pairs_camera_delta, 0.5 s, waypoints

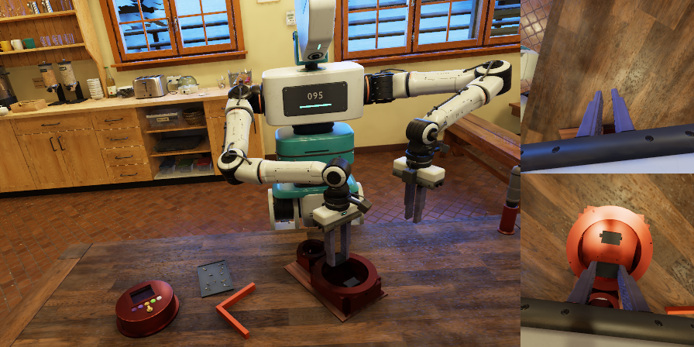R 215 233 962, 10 91 40, -86 28 -43, 40. L 446 125 1011, 9 91 41, 52 31 -80, 17. Base. Camera 718, -10 -91 -40

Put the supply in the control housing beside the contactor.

R: position x=+1 y=+12 z=+5 rotation rx=+0.0 ry=+0.1 rz=+0.0 grip=-10 | L: position x=+0 y=+0 z=+0 | base forward=+0 left=+0 turn_left=+0.0
